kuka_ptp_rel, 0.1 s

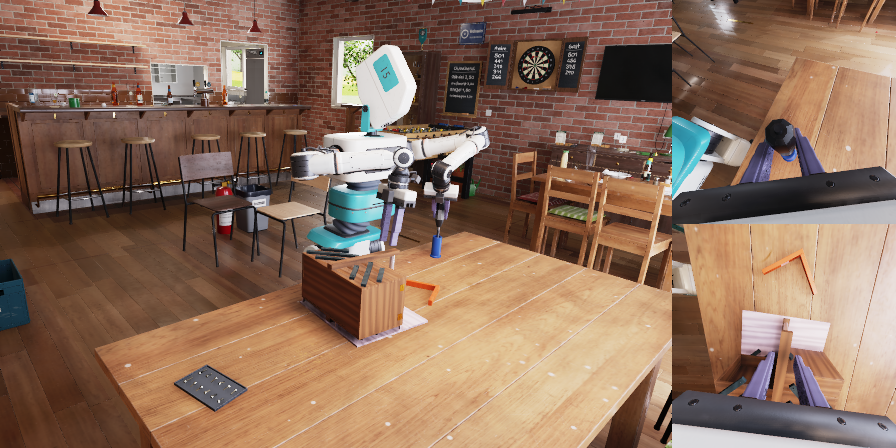R joints 100 52 -90 98 -87 104 -38, 469 -305 990, -1 -13 -99, 99 -11 0, 36. L joints 109 28 -113 119 -66 102 25, 284 217 941, -29 49 -82, 86 50 0, 34. Torso joints 342. Base. Camera 1383 -1339 1457, -71 64 -30, 66 75 4

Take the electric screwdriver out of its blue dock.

R: PTP_REL {A1 0.12, A2 -0.03, A3 0.05, A4 -0.06, A5 0.08, A6 0.13, A7 -0.02}
L: PTP_REL {A1 2.80, A2 0.05, A3 0.30, A4 -0.20, A5 2.48, A6 0.89, A7 -0.62}
L: GRIP(24.3)
SET_torso({t1 -1.2})
